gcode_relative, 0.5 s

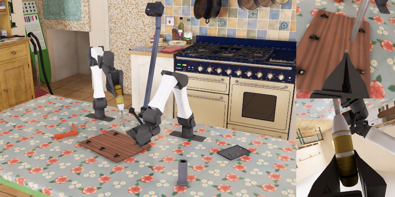R 330 36 1040, 55 76 -35, -79 61 8, 36. L 344 93 852, -17 -81 -56, -98 21 0, 1. Camera 1764 1012 1600, -83 -47 -32, -49 87 -1

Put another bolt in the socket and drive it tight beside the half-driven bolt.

T1 G91 G1 X0.0 Y0.0 Z0.0 A0.0 B0.0 C0.0 S26.2
T2 G91 G1 X-4.7 Y-11.6 Z3.4 A-0.2 B0.8 C-0.1 S0.0
